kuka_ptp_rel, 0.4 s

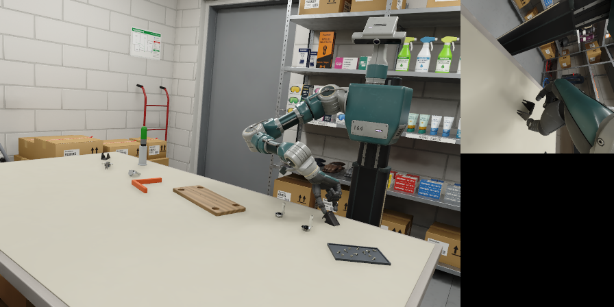R joints 41 46 -67 115 98 -74 -117, 318 -14 48, 14 47 -87, -96 29 0, 28, tips 15 17 124, 15 76 125, 6 44 74, -10 40 66, -22 39 59. Torso joints 679. Base. Camera 1481 394 420, -79 -58 -18, -60 79 9

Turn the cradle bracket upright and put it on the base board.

PTP_REL {A1 -6.00, A2 1.17, A3 1.67, A4 -3.28, A5 2.53, A6 5.76, A7 -13.12}
GRIP(27.7)
